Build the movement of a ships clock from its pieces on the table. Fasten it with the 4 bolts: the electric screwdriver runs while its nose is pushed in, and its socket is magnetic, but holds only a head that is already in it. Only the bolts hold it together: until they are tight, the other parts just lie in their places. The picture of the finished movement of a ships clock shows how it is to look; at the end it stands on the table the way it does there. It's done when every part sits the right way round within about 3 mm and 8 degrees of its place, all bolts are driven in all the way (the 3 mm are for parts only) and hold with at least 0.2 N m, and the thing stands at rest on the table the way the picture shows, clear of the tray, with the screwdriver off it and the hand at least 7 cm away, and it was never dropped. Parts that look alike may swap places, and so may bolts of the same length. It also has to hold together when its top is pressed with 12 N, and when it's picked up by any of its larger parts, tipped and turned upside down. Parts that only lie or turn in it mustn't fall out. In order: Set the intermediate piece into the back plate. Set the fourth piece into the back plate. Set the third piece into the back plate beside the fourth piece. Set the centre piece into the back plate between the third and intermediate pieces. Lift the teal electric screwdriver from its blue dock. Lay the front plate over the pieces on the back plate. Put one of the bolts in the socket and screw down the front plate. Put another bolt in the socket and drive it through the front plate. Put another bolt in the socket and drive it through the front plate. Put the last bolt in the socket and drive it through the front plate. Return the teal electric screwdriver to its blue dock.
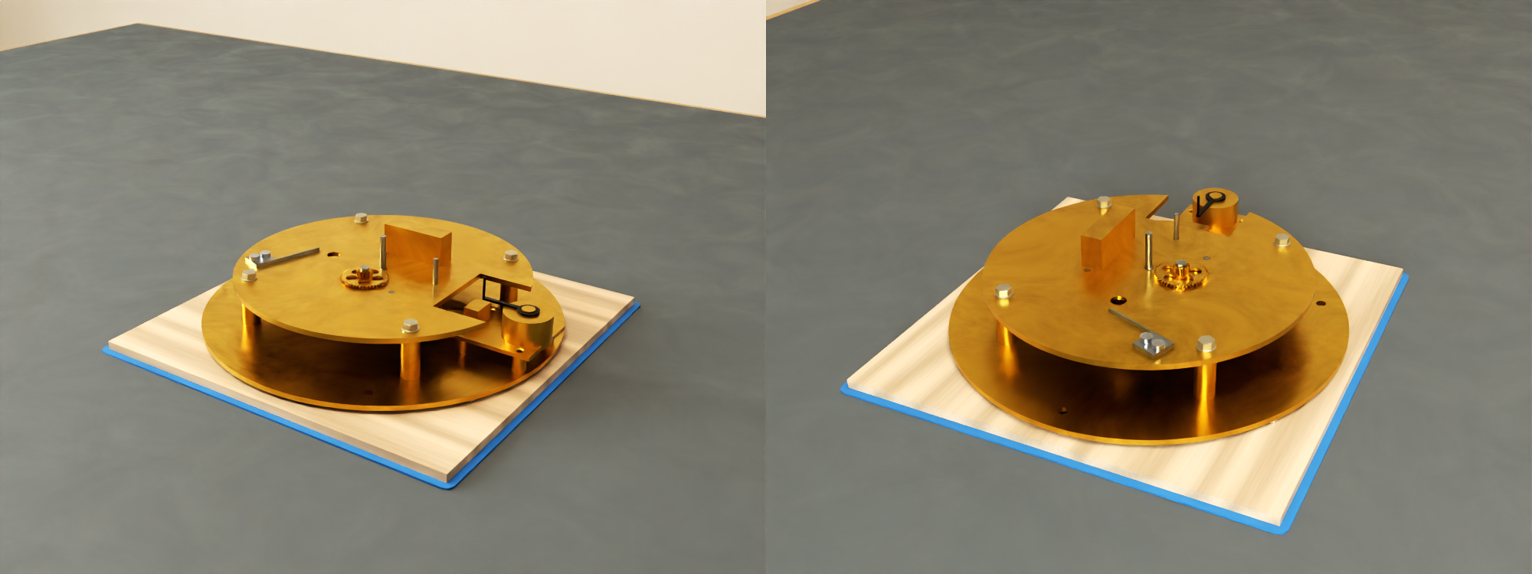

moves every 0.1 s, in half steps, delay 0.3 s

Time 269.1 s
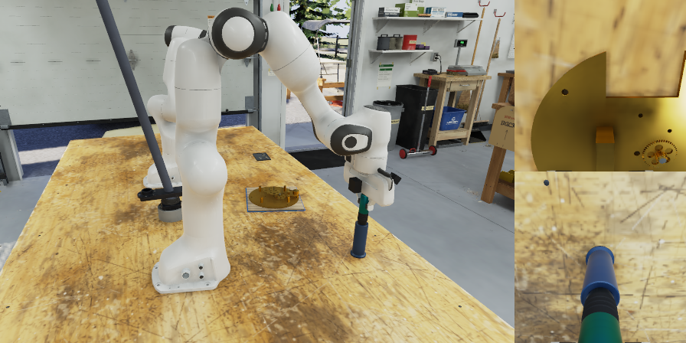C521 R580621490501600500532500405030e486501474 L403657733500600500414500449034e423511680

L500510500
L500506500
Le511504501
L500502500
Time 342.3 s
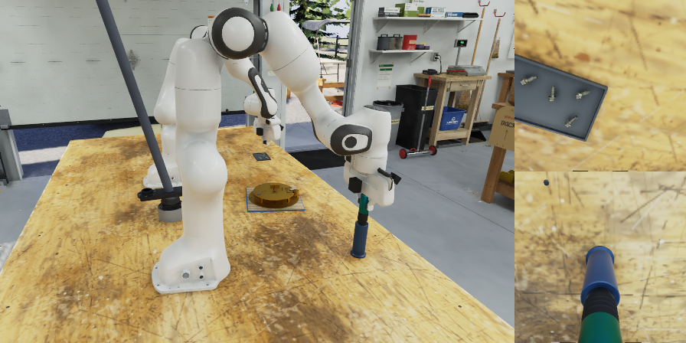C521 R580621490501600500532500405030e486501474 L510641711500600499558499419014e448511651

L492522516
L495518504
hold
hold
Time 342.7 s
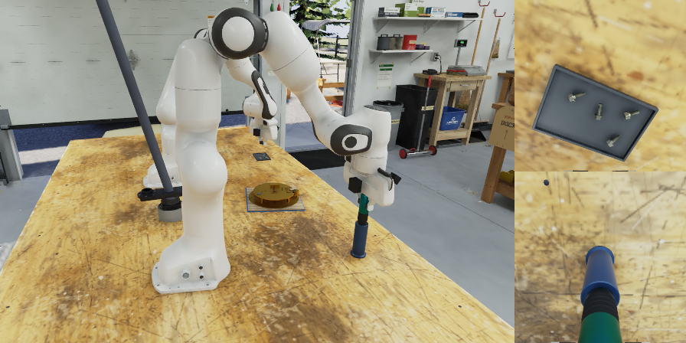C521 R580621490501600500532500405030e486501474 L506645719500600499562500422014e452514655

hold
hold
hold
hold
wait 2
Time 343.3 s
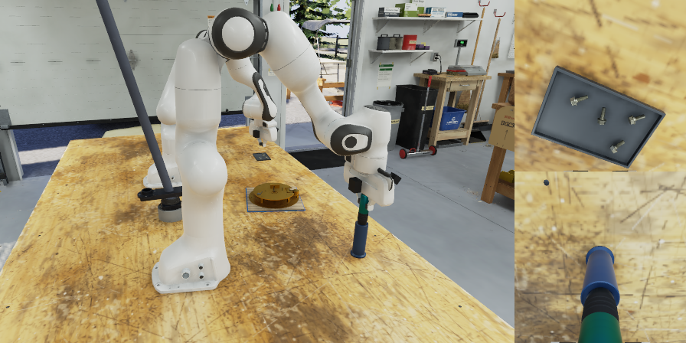C521 R580621490501600500532500405030e486501474 L506647719500600500562500421014e453515656

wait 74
L502504501500502500495
L508510502500508500500
L512518504500514500500
L515524506500518500505
L514524507500516500500
L513520505500514500500
L509512505501510498500
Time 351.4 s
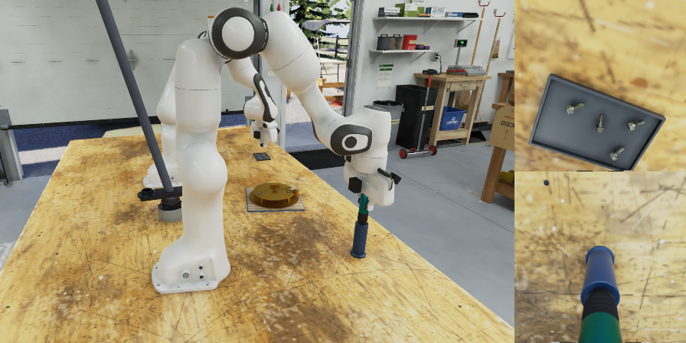C521 R580621490501600500532500405030e486501474 L508649720500600500556500417009e456518657

hold
hold
L500500500500500500500
hold
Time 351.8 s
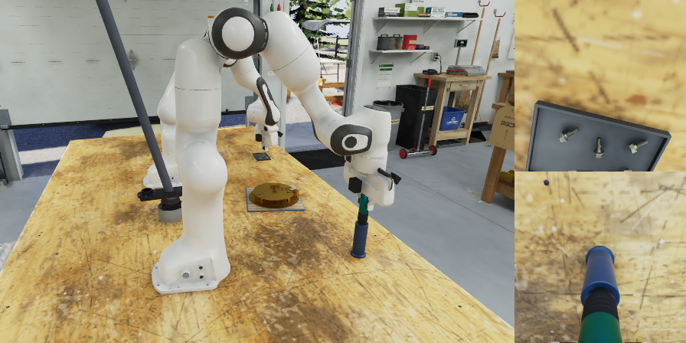C521 R580621490501600500532500405030e486501474 L510653721500600500548500412009e458520659

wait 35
L500502500
L500506500
L500514500
L500520500
L498524499
L498522499
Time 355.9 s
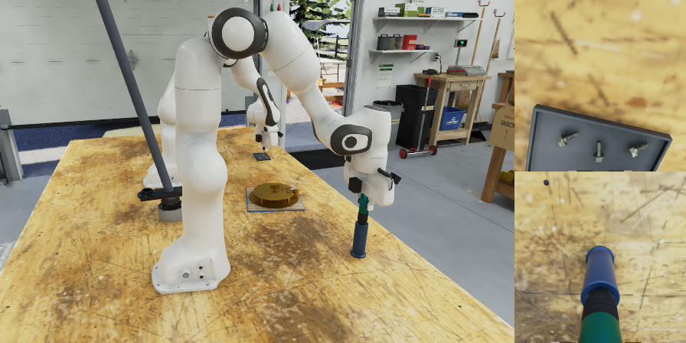C521 R580621490501600500532500405030e486501474 L510654721500600500548500412009e459521659

L498518499
L500512500
L503508499
L502506501
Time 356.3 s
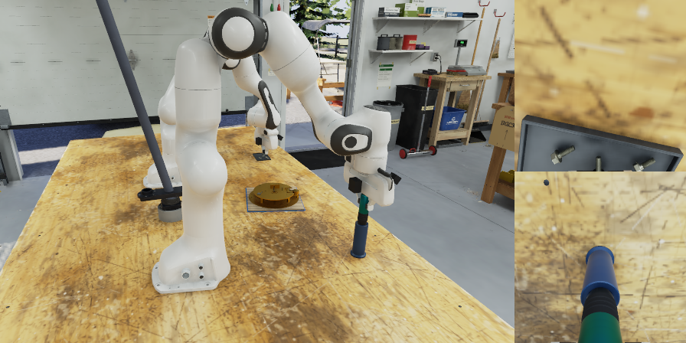C521 R580621490501600500532500405030e486501474 L510659721500600500548500412009e461523661

L500506500
L500506500
L501506498
L500504500
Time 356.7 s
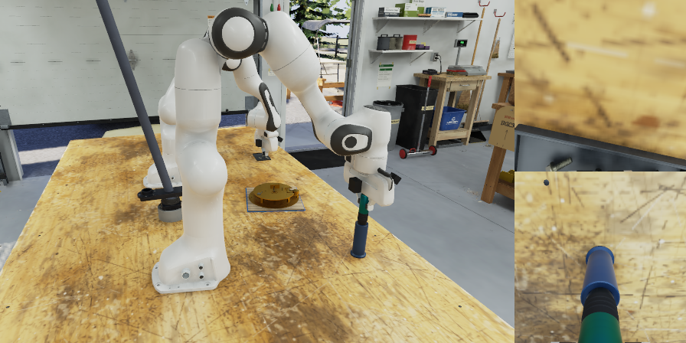C521 R580621490501600500532500405030e486501474 L510660721500600500548500412009e462524661

hold
L500502500
L500504500
hold
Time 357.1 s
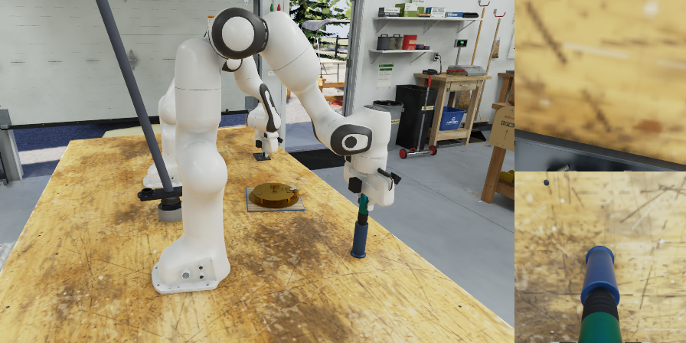C521 R580621490501600500532500405030e486501474 L510662721500600500548500412009e462525662

hold
L502500501500500500491
hold
L500500500
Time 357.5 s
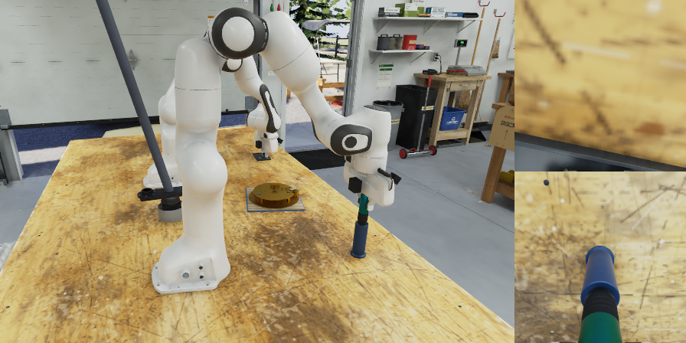C521 R580621490501600500532500405030e486501474 L510662721500600500548500412009e463525662

hold
hold
hold
hold
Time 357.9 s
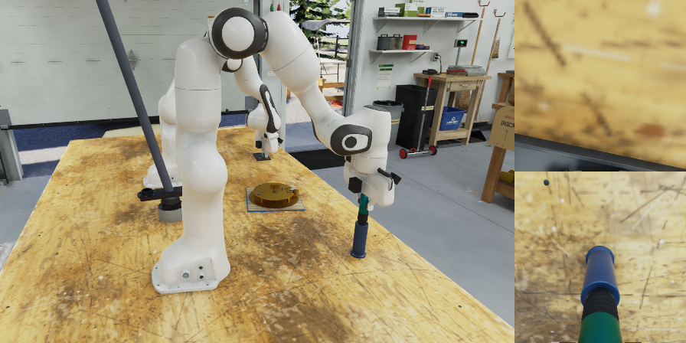C521 R580621490501600500532500405030e486501474 L510662721500600500548500412003e463525662

L500496500
L499492502
L500486500
L498480499
L498476499e492486485
L498476499
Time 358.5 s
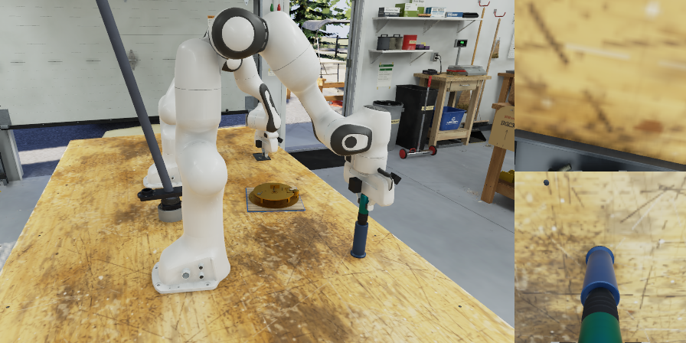C521 R580621490501600500532500405030e486501474 L510661721500600500548500412003e462524661

L500482500
L500486500
hold
L502496501
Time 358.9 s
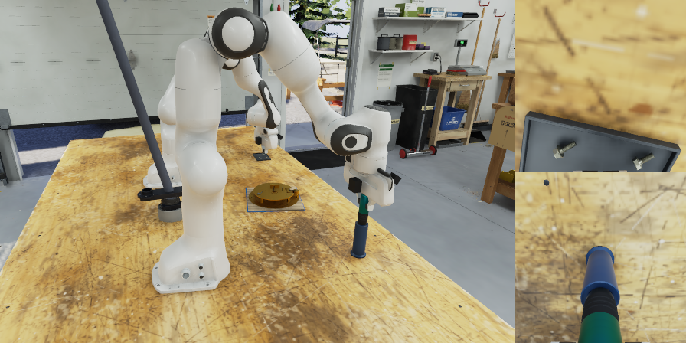C521 R580621490501600500532500405030e486501474 L510656721500600500548500412003e460522659

hold
hold
hold
hold
hold
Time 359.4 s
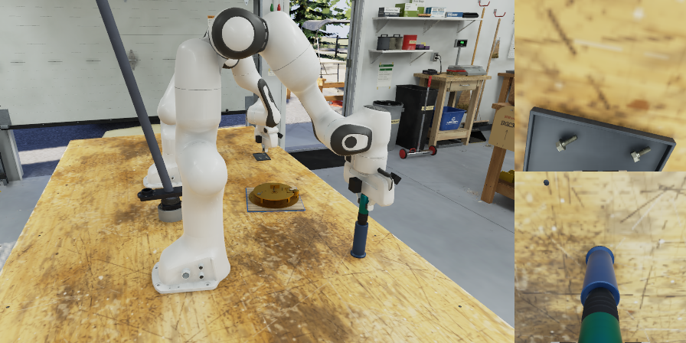C521 R580621490501600500532500405030e486501474 L510655721500600500548500412003e459521659

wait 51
L501498498
L500492496
L500484491497496501500
L500484475491490504500
L498490456483484507500
L497498433475476509500
L496504417467468512500
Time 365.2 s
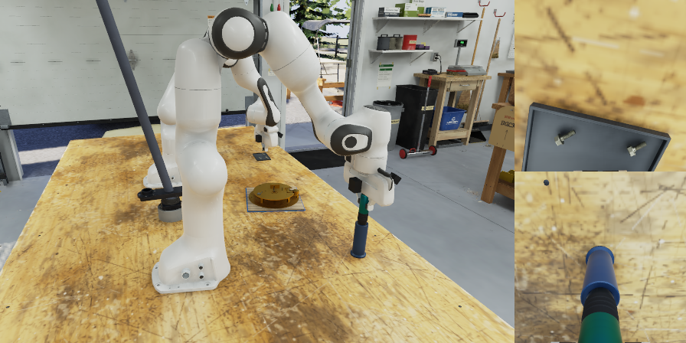C521 R580621490501600500532500405030e486501474 L510653719500600498550499413003e458519657

L498506404461466514500
L498504400459464514500
L501496399458464516500
L506490399459466517500
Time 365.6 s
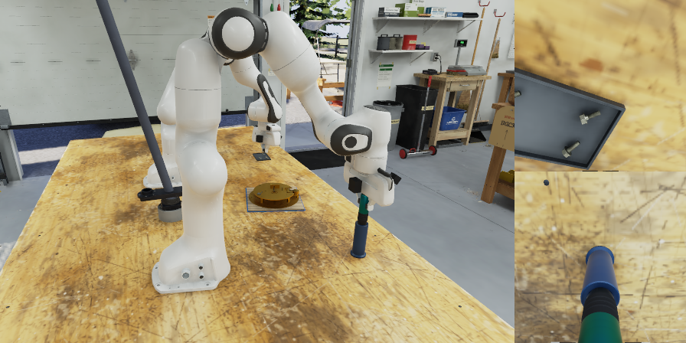C521 R580621490501600500532500405030e486501474 L509653704495597478567487427003e456518656

L507482400458470519500
L507478400457472518500
L508470403457474518500
L508462403458476521500
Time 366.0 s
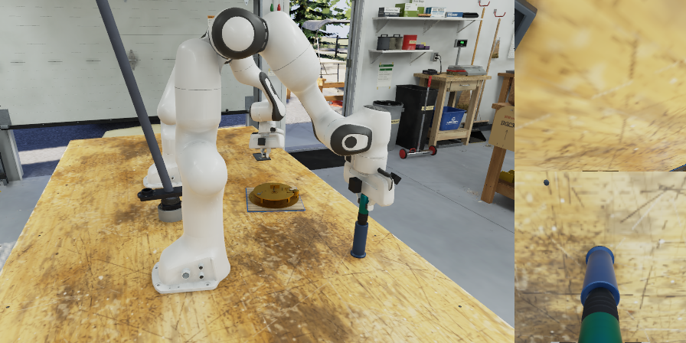C521 R580621490501600500532500405030e486501474 L510651682493586449585479452003e456517656

L508456403457478522500
L508454403455480521500
L510452408455482521500
L509448414457484522500
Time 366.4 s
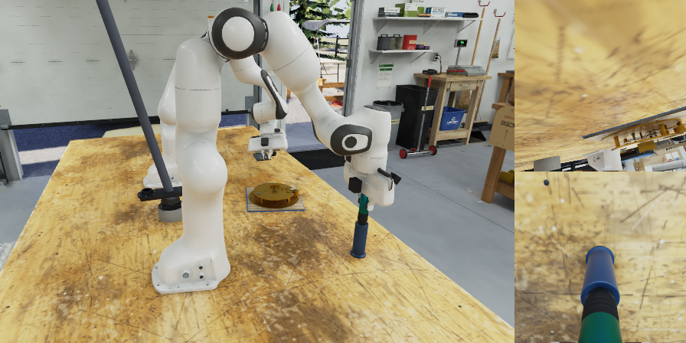C521 R580621490501600500532500405030e486501474 L512645661494566425595481476003e455516656

L508450425460488520500
L507454436465490515500
L504466454474494511500e505502494
L501478471483496507500
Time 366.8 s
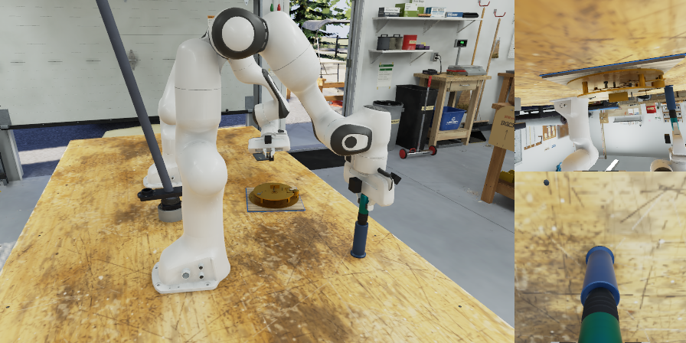C521 R580621490501600500532500405030e486501474 L513634642496539408599493492003e455516656

L502490488491498504500
hold
L500500500
hold
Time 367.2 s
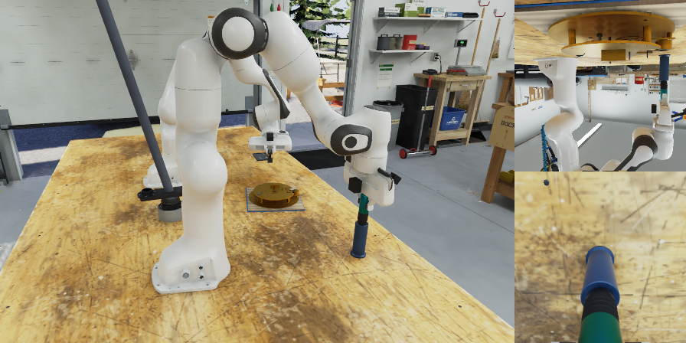C521 R580621490501600500532500405030e486501474 L514628633497524403600500497003e455516655

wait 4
R499496502
R500492500
R500478500
R502462501
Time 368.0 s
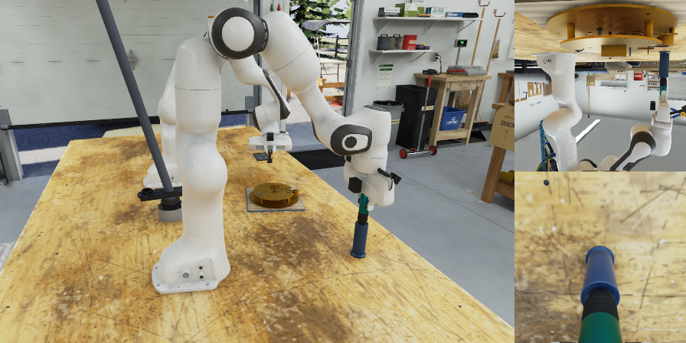C521 R580621490501600500532500405030e486501474 L514628633497523403600500497003e455516655

R504442500
R503430499
R504418497
R502412496
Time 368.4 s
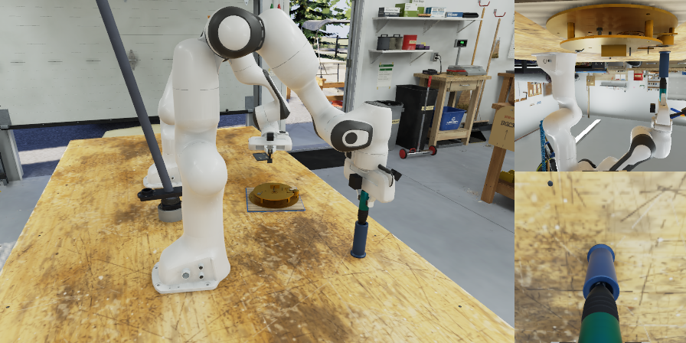C521 R580616490500600500532500405030e482500472 L514628633497523403600500497003e455516655

R498412504
R494416515
R485428533
R478440551
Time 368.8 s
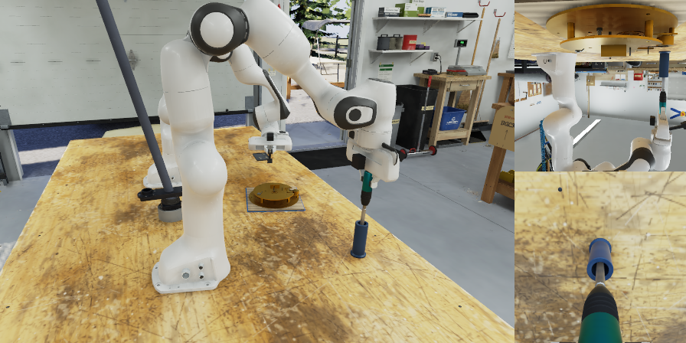C521 R581598490501600501532500405030e472498469 L514628633497523403600500497003e455516655

R469456572
R463470587
R459482596
R457490595
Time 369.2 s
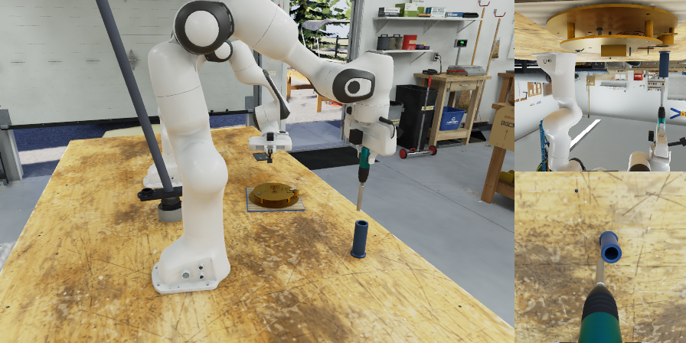C521 R577584498501600500531500405030e465498468 L514628633497523403600500497003e455516655

R457492590
R458492589
R459492591
R457496595
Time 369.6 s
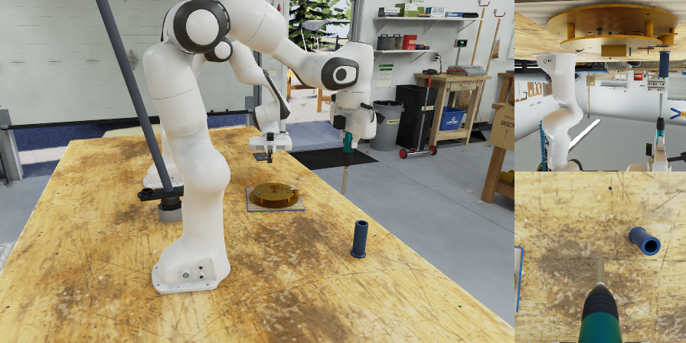C521 R568581518500600500531500405030e463498469 L514628633497523403600500497003e455516655

R456496597
R460492599
R460494599
R457498599
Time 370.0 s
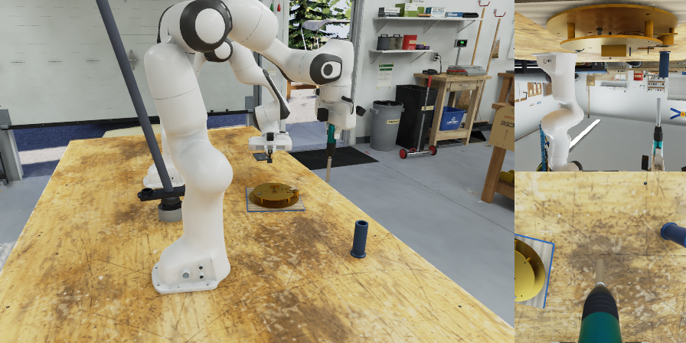C521 R559580538500600500531500405030e463498472 L514628633497523403600500497003e455516655

R455500598
R454498600
R452496599
R452494597
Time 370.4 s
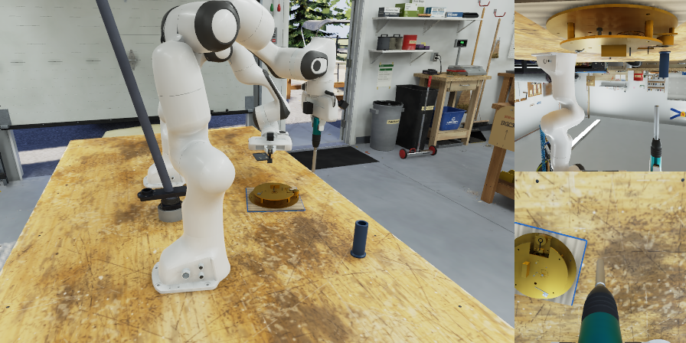C521 R550579559500600500531500405030e468498478 L514628633497523403600500497003e455516655

R453492595
R455490594
R457488595
R456488597
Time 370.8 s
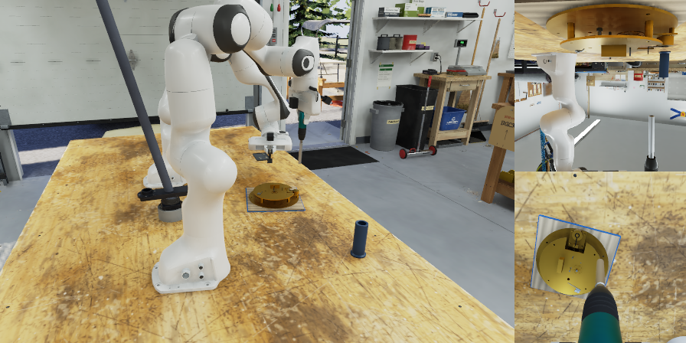C521 R540578580500600500531500405030e473500485 L514628633497523403600500497003e455516655

R454492596
R456496597
R457500595
R457502595
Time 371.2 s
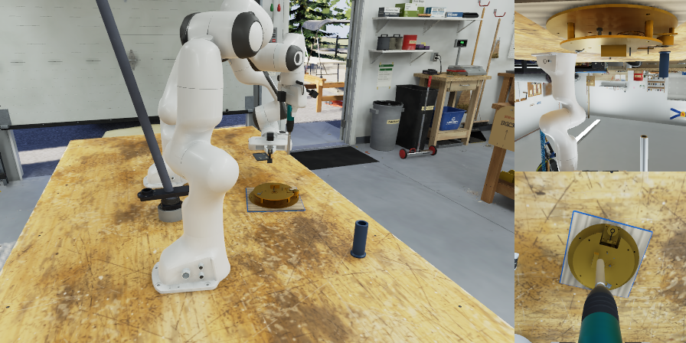C521 R530576601500600500531500405030e480504496 L514628633497523403600500497003e455516655

R460504590
R463506580
R473506560
R480506542
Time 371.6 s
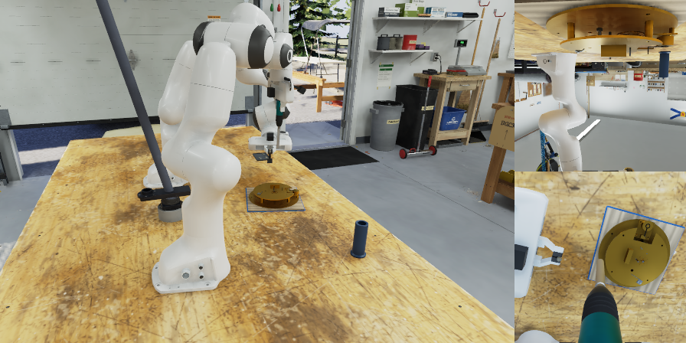C521 R521576621500600500531500405030e486512509 L514628633497523403600500497003e455516655

R491504527
hold
hold
hold
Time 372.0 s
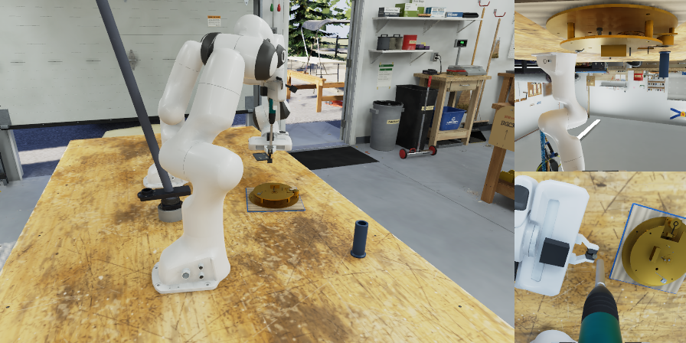C521 R515577633500600500532500405030e487518517 L514628633497523403600500497003e455516655

hold
hold
hold
hold
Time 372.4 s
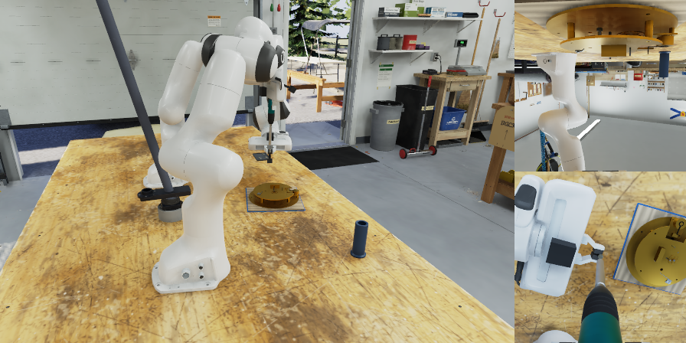C521 R515578634500600501532501405030e488518517 L514628633497523403600500497003e455516655

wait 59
R498502499
R500506500
R500510500
R503514499
R503516499
R504516497
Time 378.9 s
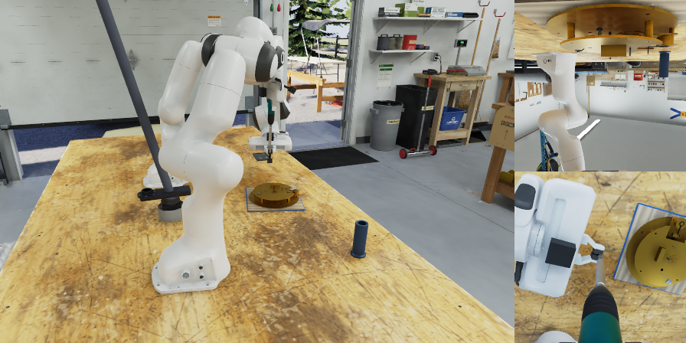C521 R515579634500600500532501405030e488518517 L514628633497523403600500497003e455516655

R503514499
R502510501
R500510500
R498510499 L500498500
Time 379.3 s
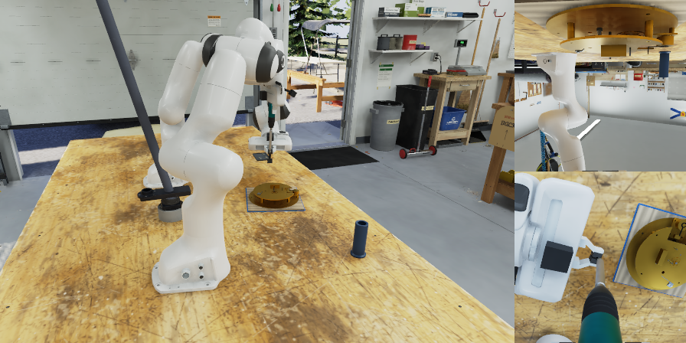C521 R516583633500600501532501405030e488518517 L514628633497523403600500497003e455516655

R498512499
R498512499
R498514499
hold
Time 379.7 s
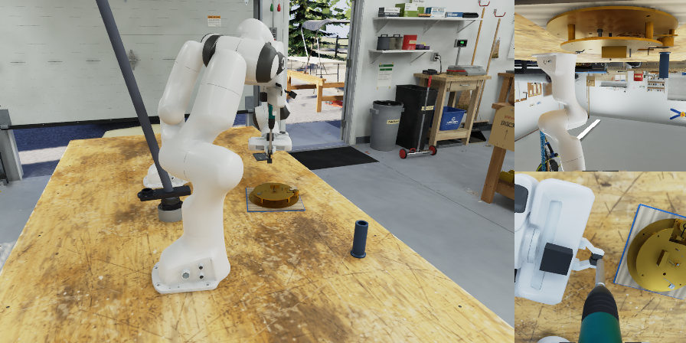C521 R516583633500600501532501405030e488518517 L514628633497523403600500497003e455517655

hold
hold
R500504500
R500500500
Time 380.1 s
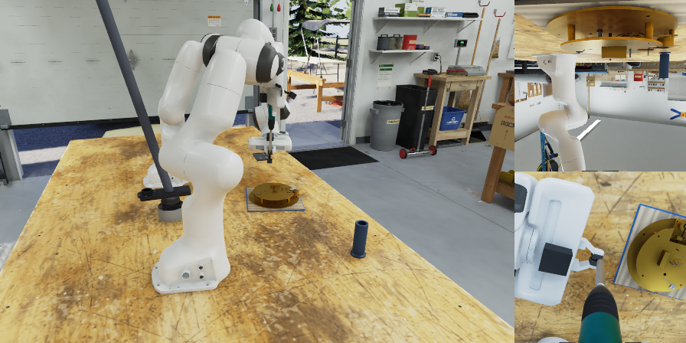C521 R515584634500600501532501405030e488518517 L514628633497523403600500497003e455517655

hold
hold
hold
hold
hold
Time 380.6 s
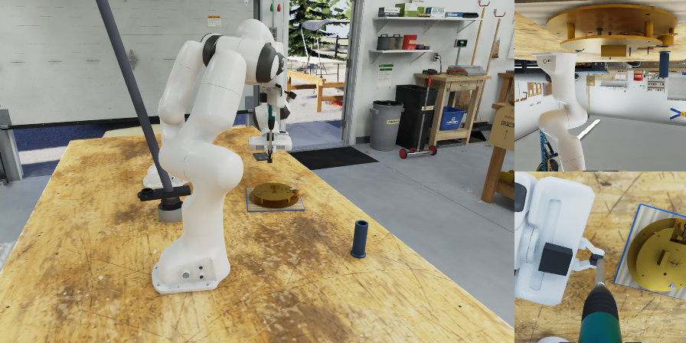C521 R515584634500600501532501405030e488518517 L514628633497523403600500497002e455516655

hold
hold
hold
hold
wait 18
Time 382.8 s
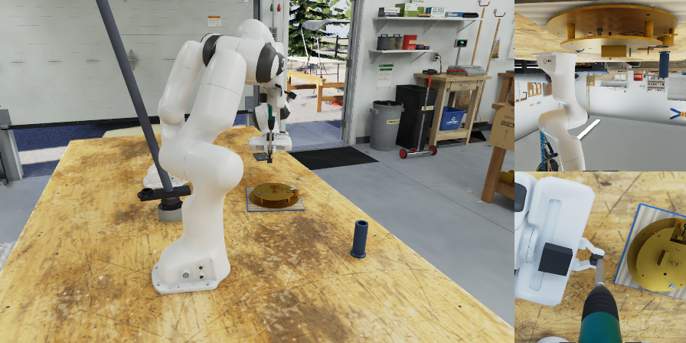C521 R515584633500600501532501405030e488518517 L514628633497523403600500497002e455516655

hold
hold
hold
hold
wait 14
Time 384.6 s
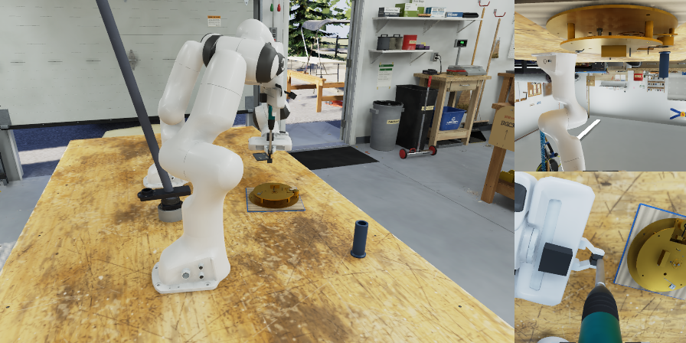C521 R515584634500600501532501405030e488518517 L514628633497523403600500497002e455516655

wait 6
R500500500 L500498500500500500515
R500496500
R502494501
R502490501
L500502504
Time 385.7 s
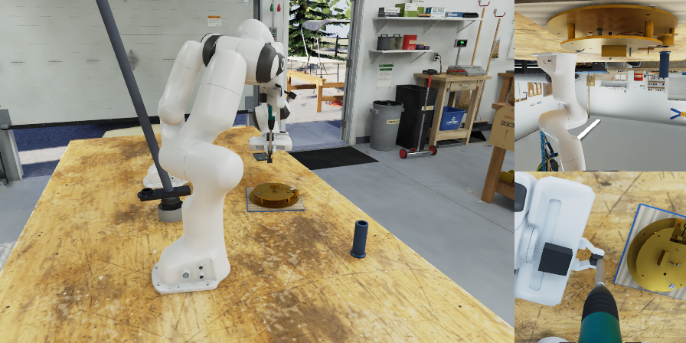C521 R516584633500600500532500405030e488518517 L514627633497523403600500497016e455516655

R500494500 L500500513
R502496496 L501498528502502501500
R503494490 L502496544504506500500
R508494477 L498500560512516499492
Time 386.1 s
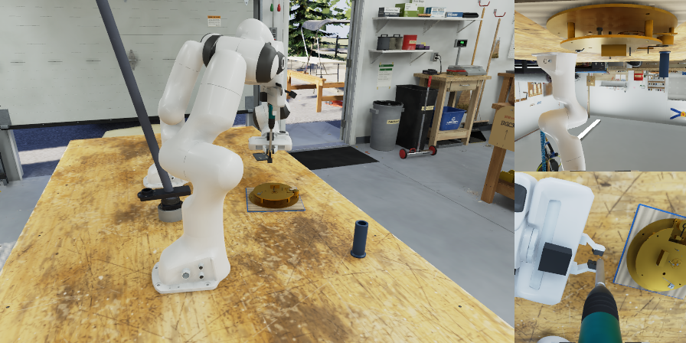C521 R516583633500600500532500405030e488518517 L514627634497523403600500497017e455517655

R510496460 L492508575522530498500
R515500442 L488518584531546492500
R517504428 L486524587540560487500
R521508416501500498500 L485528589546570481500
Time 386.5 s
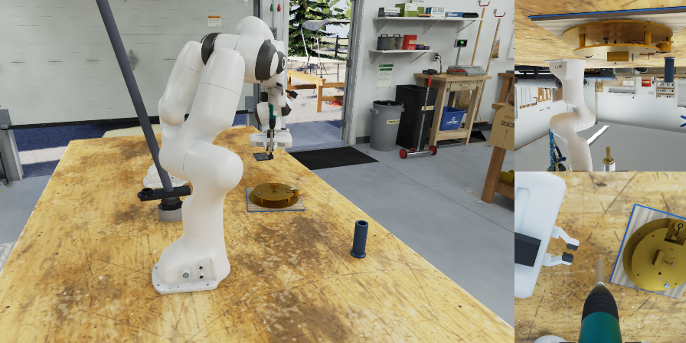C521 R517583629500600501532501405030e487515513 L514628646486532406599500485009e456518658

R522512410 L482532590548574473500
R525518409498500499500 L481532592544574467500
R530520409 L482530594540574462500
R529520411498500499500 L484530595536574458500
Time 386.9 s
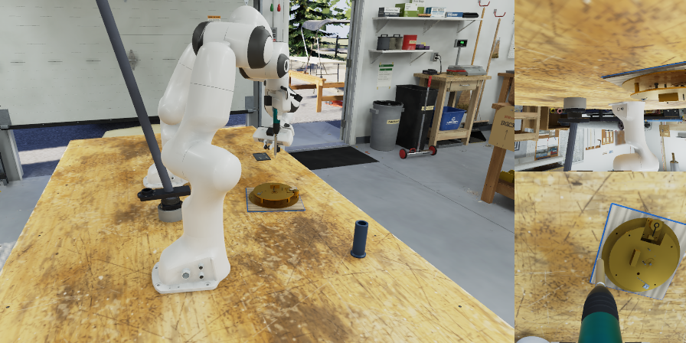C521 R521585612501600502532502405030e482506500 L510633666454561436581499441009e458519656

R526518412 L487528593530576452500
R522524419 L488528591522576449500
R521532430 L489526589515574445500
R519540442498502499500 L491526586508570446500
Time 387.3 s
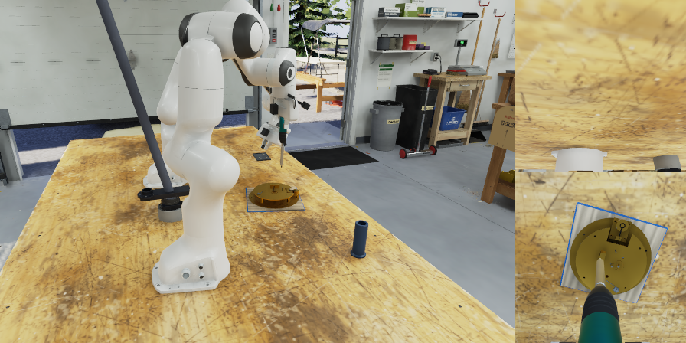C521 R527589592501600502532501405030e475501490 L507640686455587480538499408009e453514652

R514544456 L494530576503562452500
R508546468501500498500 L493534560498550461500
R505544478 L495536545497534471500
R502536488 L497532528498520483500
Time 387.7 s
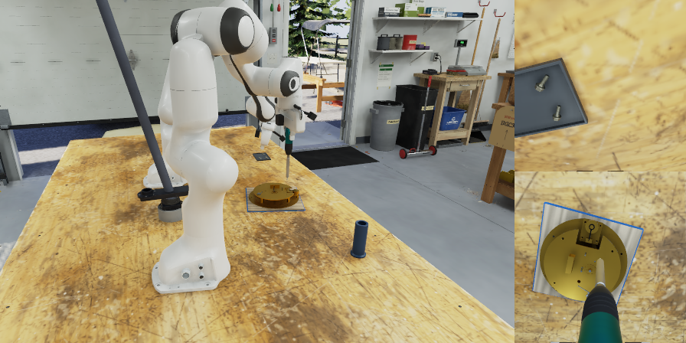C521 R531598580502600501531501405030e472500486 L505646704486599501487499401009e447511657

R502524492498500499500 L501526512499508493500
R500512496 L501516503
R501504498 L500506500501500498500
R500500500 L500500500
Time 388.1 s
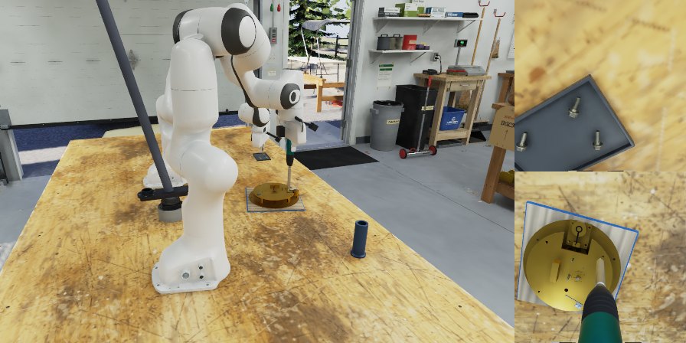C521 R532606576503600502532501405030e474500486 L505652711499600500470499405009e448514664

hold
hold
hold
hold
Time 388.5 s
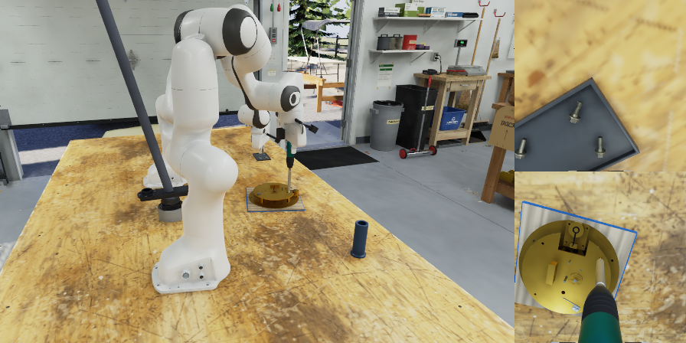C521 R532607576503600501532500405030e474500487 L505653711500600500469500405009e448514664

hold
hold
hold
hold
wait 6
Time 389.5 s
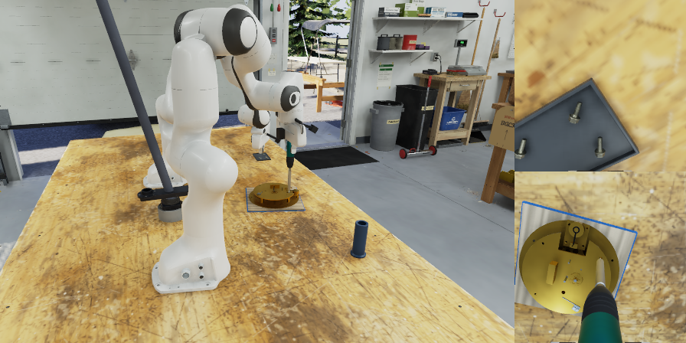C521 R532607576503600501532500405030e474500487 L505653711500600500470500405009e448514664

hold
hold
hold
hold
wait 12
